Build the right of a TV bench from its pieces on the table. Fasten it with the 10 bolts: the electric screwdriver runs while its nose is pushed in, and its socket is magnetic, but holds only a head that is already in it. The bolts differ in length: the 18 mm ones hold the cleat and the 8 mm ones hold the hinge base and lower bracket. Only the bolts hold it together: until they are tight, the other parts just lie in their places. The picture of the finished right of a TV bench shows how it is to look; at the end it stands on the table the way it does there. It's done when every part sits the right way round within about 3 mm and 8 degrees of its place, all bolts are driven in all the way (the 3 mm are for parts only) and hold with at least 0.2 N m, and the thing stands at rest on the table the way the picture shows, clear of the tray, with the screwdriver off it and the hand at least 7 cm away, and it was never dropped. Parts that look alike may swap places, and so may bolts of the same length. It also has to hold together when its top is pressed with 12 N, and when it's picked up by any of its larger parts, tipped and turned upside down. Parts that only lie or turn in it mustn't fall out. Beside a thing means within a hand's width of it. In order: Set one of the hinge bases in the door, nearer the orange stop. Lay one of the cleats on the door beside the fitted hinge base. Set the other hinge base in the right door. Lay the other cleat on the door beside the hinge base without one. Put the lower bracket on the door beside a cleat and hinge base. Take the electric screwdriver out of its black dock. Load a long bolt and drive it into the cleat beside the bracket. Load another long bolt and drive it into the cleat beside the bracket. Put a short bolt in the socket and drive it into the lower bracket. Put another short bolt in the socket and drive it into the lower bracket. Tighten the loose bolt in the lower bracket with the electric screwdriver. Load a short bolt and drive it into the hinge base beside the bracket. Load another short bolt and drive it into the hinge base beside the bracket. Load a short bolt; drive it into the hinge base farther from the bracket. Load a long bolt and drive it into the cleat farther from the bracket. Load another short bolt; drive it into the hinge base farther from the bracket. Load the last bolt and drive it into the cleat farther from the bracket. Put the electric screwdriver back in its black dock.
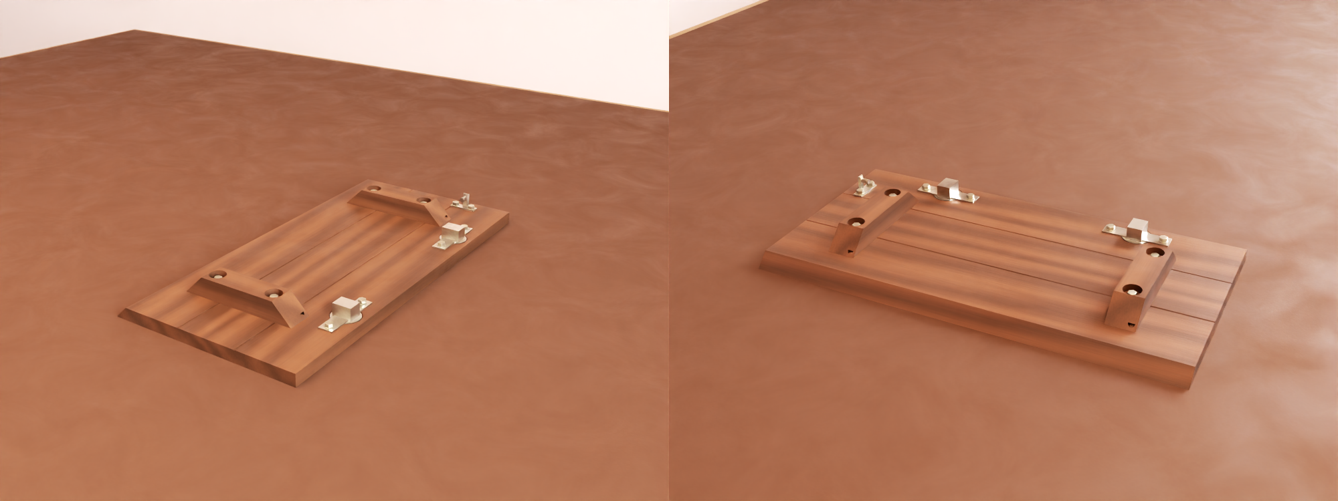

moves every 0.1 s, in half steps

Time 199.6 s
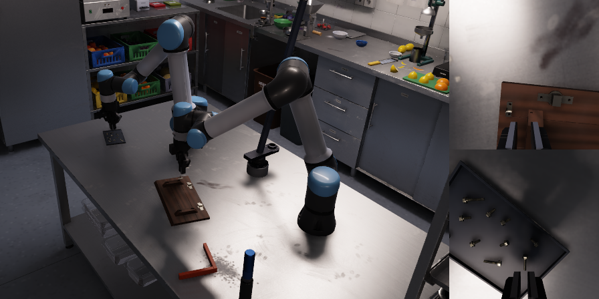C530 R375775770505600507413501550007 L474767662500600500544500410014

L533472410498446499500
L535472406498444499500
L537472405500444497500
L537472405500446497500
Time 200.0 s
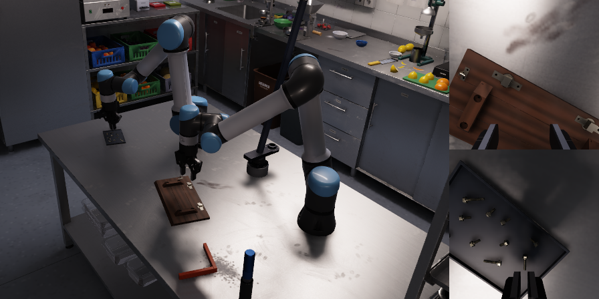C530 R375775770505600507413501550007 L483760640500600501579500439052

L536472402498444499500
L536472402498444499500
L536472402498444499500
L535472404498444499500
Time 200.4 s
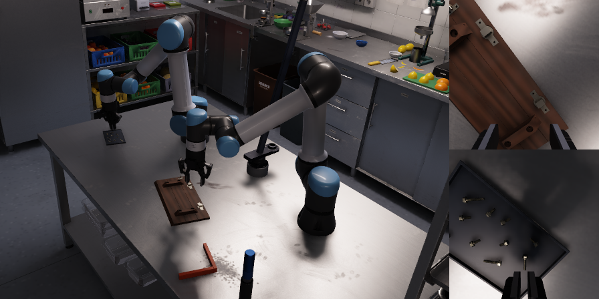C530 R375775770505600507413501550007 L490755622500600501596500472052

L535472404498444499500
L534472402498444499500
L534472402497444497500
L534474405497444497500
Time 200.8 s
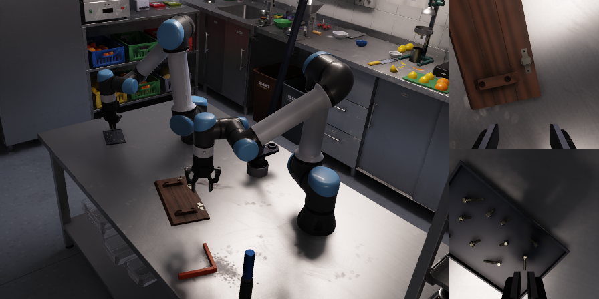C530 R375775770505600507413501550007 L499748598500600501598500519052

L536472402498444499500
L535472404498446499500
L535472404500444497500
L537474405500444497500
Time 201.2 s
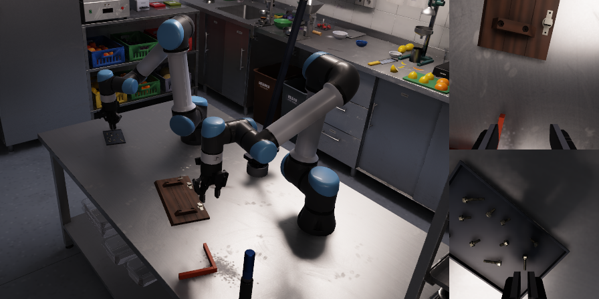C530 R375775770505600507413501550007 L506743580500600501585500553052

L535474404498444499500
L534474405498446499500
L536472402498444499500
L536470402498444499500
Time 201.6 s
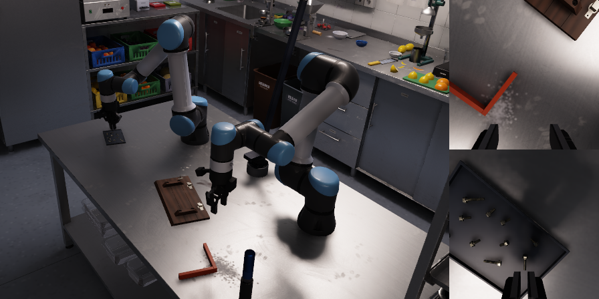C530 R375775770505600507413501550007 L515736557500600501550499586052

L535470401498444499500
L533472400498444499500
L535474401500444497500
L534472402498446499500
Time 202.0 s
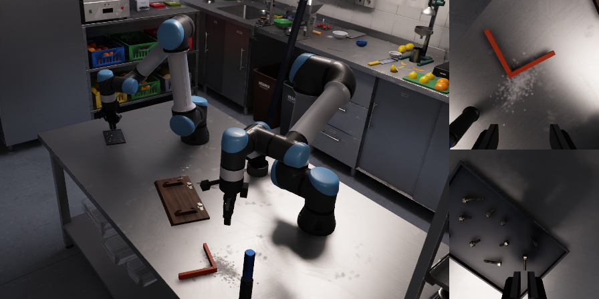C530 R375775770505600507413500550007 L523730535500600501510499600052

L534472402498444499500
L535472401498444499500
L535472404500444500500
L535472406500446500500
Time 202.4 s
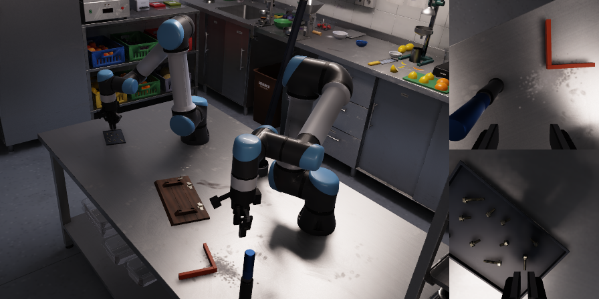C530 R375775770505600507413500550007 L531723514500600501468499595052

L535474406498446499500
L528488424498456499500
L516512453500474500500
L508526478500488500500
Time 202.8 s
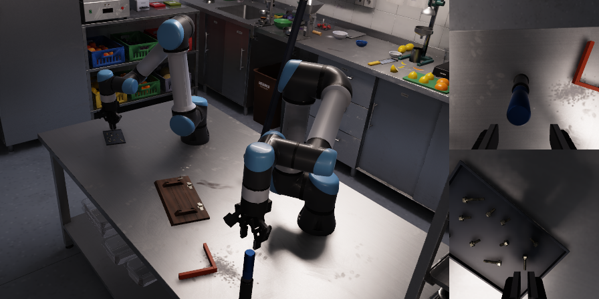C530 R375775770505600507413500550007 L537721498500600501440499580052

L502524494498496499500
L500514500
hold
hold
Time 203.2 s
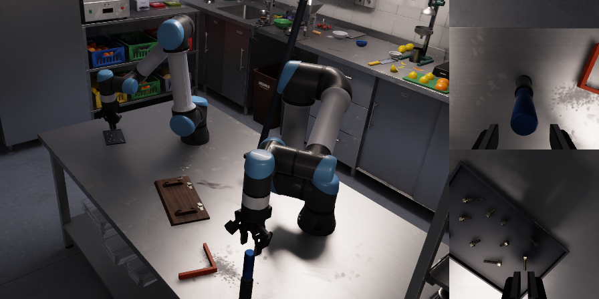C530 R375775770505600507413500550007 L537725497500600501438500578052

hold
hold
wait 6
L500508500
L500524500
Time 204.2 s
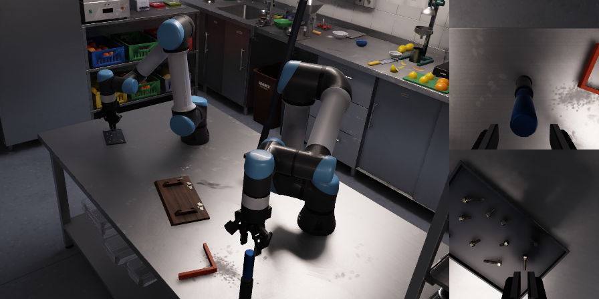C530 R375775770505600507413500550007 L537725498500600500438500579052

L500538500
L500542500
L500538500
L502536501
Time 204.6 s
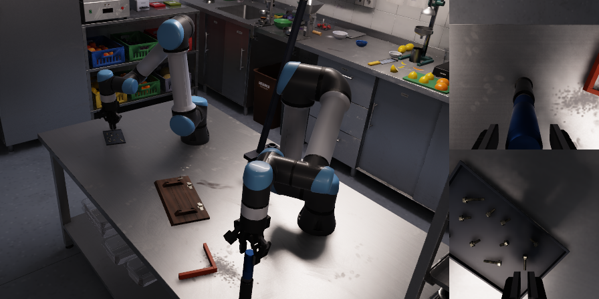C530 R375775770505600507413500550007 L537735498500600501438500579052

L500532500
L500530500
L500522500
hold
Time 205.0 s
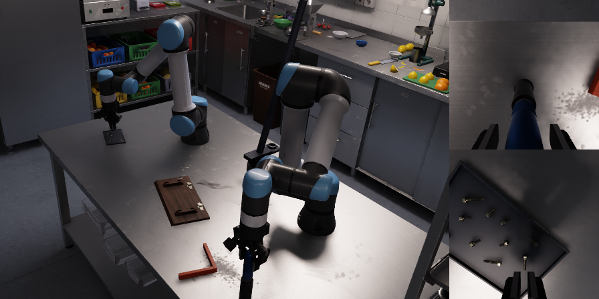C530 R375775770505600507413500550007 L537740498500600501438500579052

L500504500
L500500500
hold
hold
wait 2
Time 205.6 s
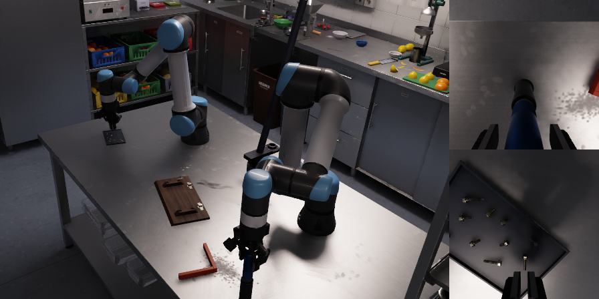C530 R375775770505600507413500550007 L537740498500600501438500579052

L500500500500500500460
L500500500500500500460
L500500500500500500460
L500502500500500500490
L500502500500500500490
L500502500500500500490
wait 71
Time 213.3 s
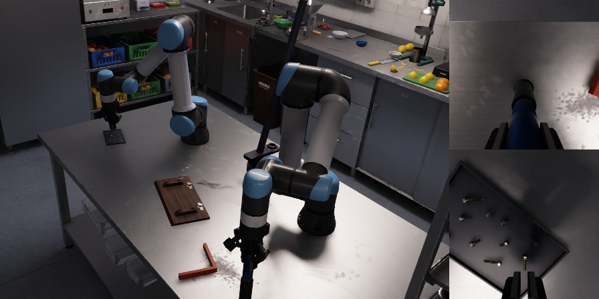C530 R375775770505600507413500550007 L537740498500600500438500579033

R498500499502502501500
R498500499502504501500
R498500499
hold
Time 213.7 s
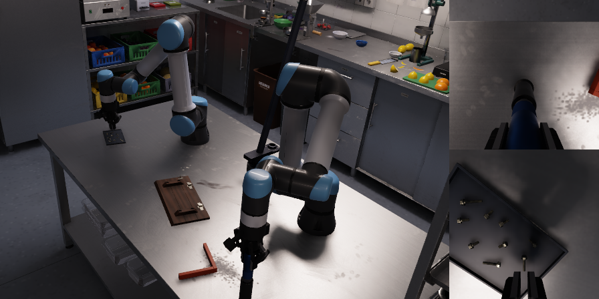C530 R375775770504600508414500551007 L537740498500600500438500579033

R500504500
R500506500
R500506500
R500506500
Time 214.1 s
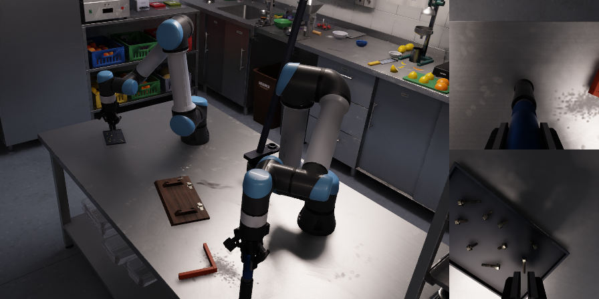C530 R375777770504600508414500551007 L537740498500600500438500579033

R500506500
R500504500
R500504500
R500506500
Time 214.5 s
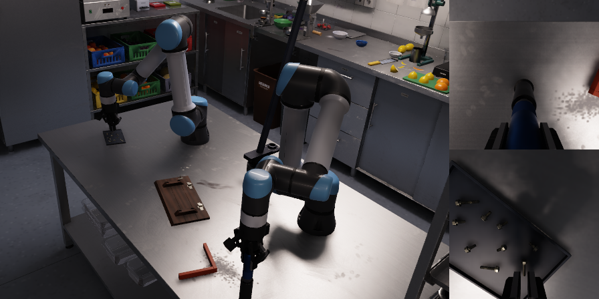C530 R375778770504600508414500551007 L537740498500600500438500579033

R500506500
R500506500
R500506500
R500506500
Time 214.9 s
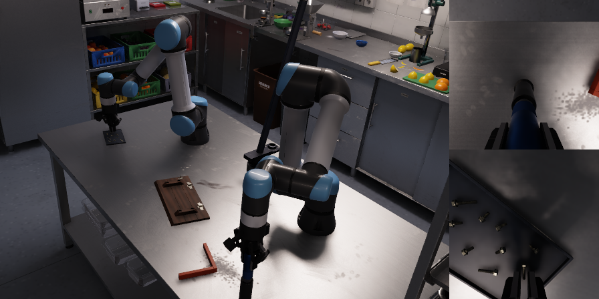C530 R375779770504600508414500551007 L537740498500600500438500579033

R500506500
hold
R500504500
hold
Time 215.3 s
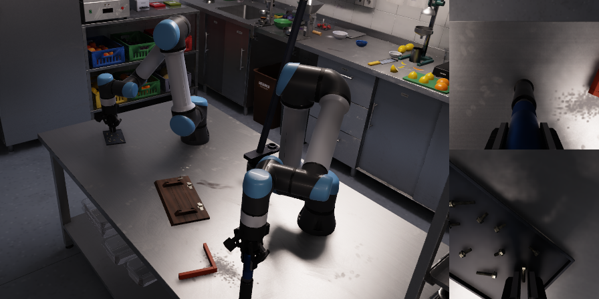C530 R375780770504600508414500551007 L537740498500600500438500579033

hold
R500502500
R500504500
R500500500 L500500500
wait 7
R500500500500500500495
R500500500500500500493
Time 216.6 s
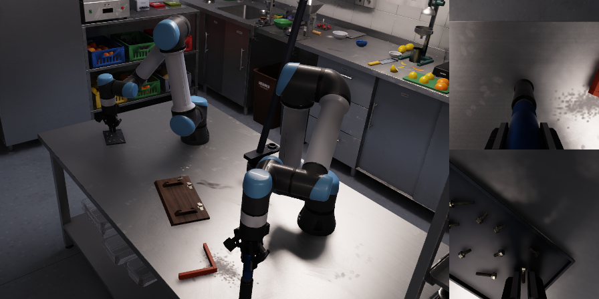C530 R375780770504600508414500551005 L537740498500600500438500579033

hold
hold
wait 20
R500490500 L500496500
R501476498 L500488500
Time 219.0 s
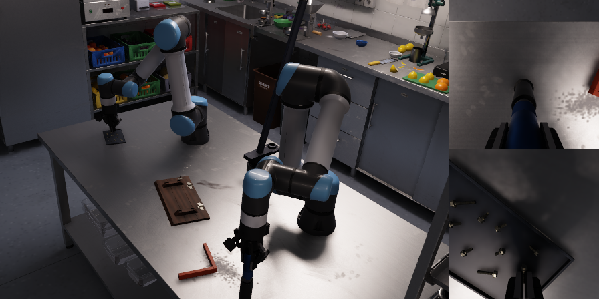C530 R375779770504600508414500551002 L537740498500600501438500579033

R511470481500492494500 L500472500
R525476456497480485500 L500458500
R537484432495470478500 L500446500
R547494417492464472500 L500438500
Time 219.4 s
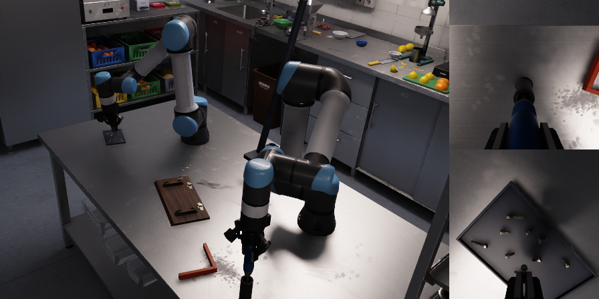C530 R380774761512599508408508539002 L537732498500600500438500579033

R553498411491462471500 L500436500
R553498411486462470500 L500438500
R552498408485462469500 L498436499
R551498409483462470500 L500438500
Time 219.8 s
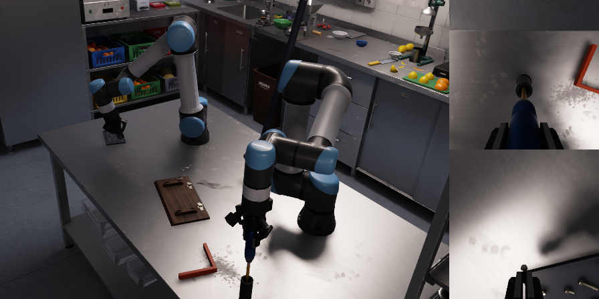C530 R393774739534594507406533506002 L537717497500600500438500579033

R551498409481464470500 L499442504
R551500409478466471500 L492448512500502500500
R554498406476466469500 L477464539500506500500
R552496408475466471500 L463486568500508500500
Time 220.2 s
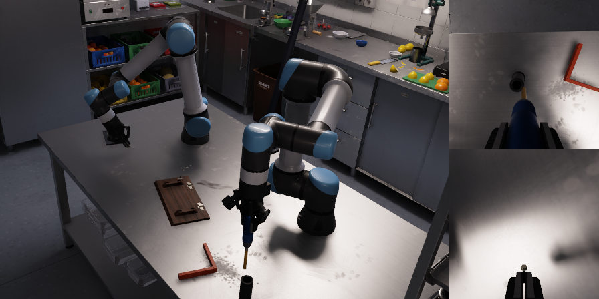C530 R405773719551586505417551476002 L534708504500600500440500580033

R551496407474468472500 L453500586500510500500
R550498408472470471500 L450506592502512501500
R552498408471470470500 L449504593502514501500
R551498409469472471500 L450504592502512501500
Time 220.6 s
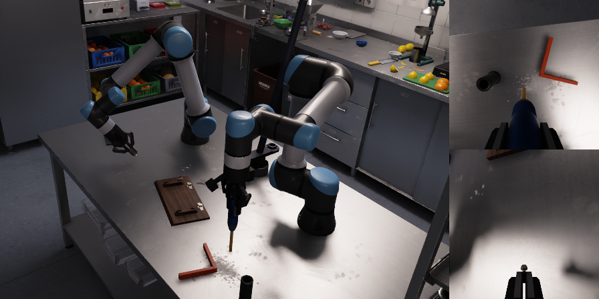C530 R415772702565576504435558451002 L524709521500600500447500585033

R552498408467474471500 L451502595502512501500
R552498405465474470500 L449502596502512501500
R550498408464476472500 L450502592502512501500
R551496409464478472500 L449504593502512501500
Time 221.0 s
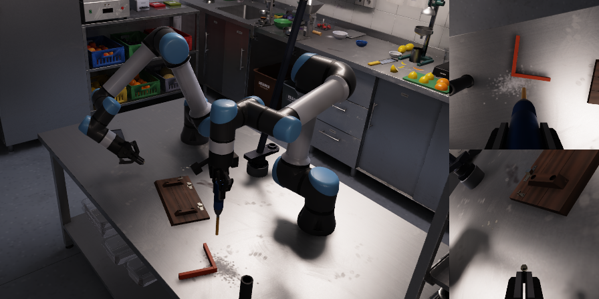C530 R428771680580559502463552423002 L512710544500600500456500590033

R552496408461482472500 L449502593502512501500
R551498409461482472500 L450502592502512501500
R550500408460484473500 L450504592502512501500
R550498408460486473500 L449504591502512501500
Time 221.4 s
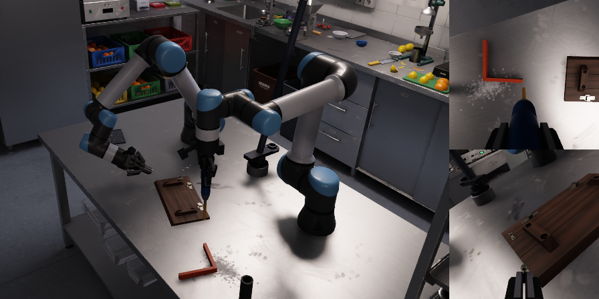C530 R439771660590543500484533407002 L500711564500600500464500593033

R552498408458488472500 L448504592502512501500
R552498408458490472500 L450502592502512501500
R551498412461492475500 L451502595500512503500
R550498419464494477500 L451504595500512503500
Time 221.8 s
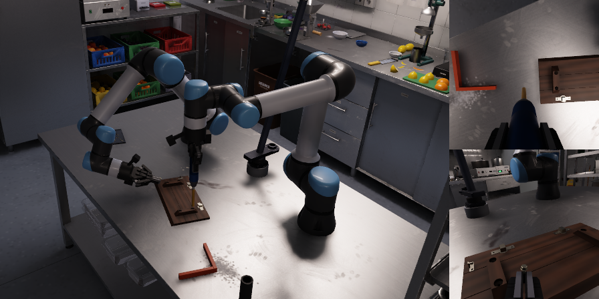C530 R451770641597525499497506400002 L489712585500600499473501596033

R548496447475498484500 L449504593502512501500
R541496477488502492500 L448504592503512503500
R525498492 L449504593502512501500
L449504593502512501500
